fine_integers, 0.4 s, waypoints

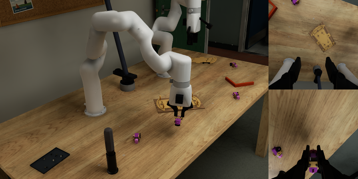R 566 -220 117, -4 -2 -100, 88 46 -4, 19. L 388 160 350, 5 -9 -99, 20 -98 10, 64. Camera 1227 -1187 815, -63 64 -44, 73 68 -6
56570,-21983,11719,-16140,-26709,592,1878,38788,16005,35035,30279,3037,558,6395

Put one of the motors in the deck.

52531,-17513,15825,-18838,-21245,1395,28,36900,11035,34597,28007,6757,766,5599
